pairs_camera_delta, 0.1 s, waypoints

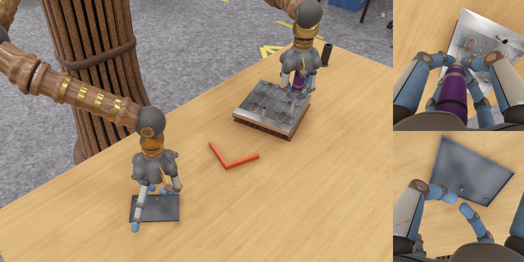R -119 185 1035, -1 73 68, -94 -23 24, 12, tips 0 -16 163, 146 0 157, 0 16 163, -146 0 158. L 344 -135 1185, 5 75 66, -82 41 -41, 19, tips 0 20 177, 21 0 177, 0 -19 177, -17 0 177. Base. Camera 1630, 0 -74 -68

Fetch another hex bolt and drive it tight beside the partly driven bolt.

R: position x=+0 y=+0 z=+0 grip=+1 thumb thumb_x=+0 thumb_y=-1 thumb_z=+0 index index_x=+0 index_y=+0 index_z=+0 middle middle_x=+0 middle_y=+1 middle_z=+0 ring ring_x=+0 ring_y=+0 ring_z=+1 | L: position x=+0 y=+2 z=+1 rotation rx=+0.1 ry=+0.0 rz=+0.1 grip=-15 thumb thumb_x=+3 thumb_y=-11 thumb_z=-6 index index_x=-32 index_y=-6 index_z=-22 middle middle_x=+5 middle_y=+29 middle_z=-21 ring ring_x=+20 ring_y=-4 ring_z=-13 | base forward=+0 left=+0 turn_left=-0.1
